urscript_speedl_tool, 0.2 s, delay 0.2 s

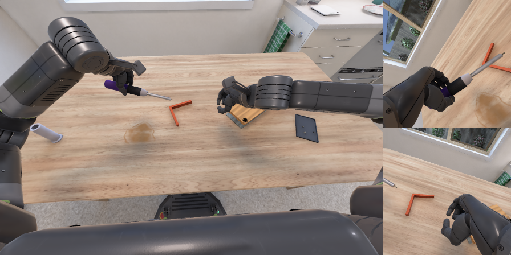R 105 386 336, -38 93 2, 3 -2 100, 1, tips 17 35 106, 18 59 107, 7 43 74, -10 40 66, -21 39 60. L -237 324 373, -24 97 2, -9 0 -100, 23, tips 16 -27 124, 21 -66 125, 4 -65 125, -12 -66 121, -27 -62 109. Base. Head -3 53. Camera 558, 0 85 53, 100 0 0

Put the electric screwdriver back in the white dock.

speedl(in_tool([0.000, 0.000, 0.000, 0.00, 0.00, 0.00]), a=5) # right
rq_move(253) # right
set_thumb([0.000, 0.000, 0.000]) # right
set_index([0.000, 0.000, 0.000]) # right
set_middle([0.000, 0.000, 0.000]) # right
set_ring([0.000, 0.000, 0.000]) # right
set_little([0.000, 0.000, 0.000]) # right
speedl(in_tool([-0.158, 0.053, 0.021, -0.01, -0.49, 0.08]), a=5) # left
rq_move(232) # left
set_thumb([0.000, 0.000, 0.000]) # left
set_index([0.000, 0.000, 0.000]) # left
set_middle([0.000, 0.000, 0.000]) # left
set_ring([0.000, 0.000, 0.000]) # left
set_little([0.000, 0.000, 0.000]) # left
set_base([0.000, 0.000, 0.00])
set_head([0.00, 0.00])
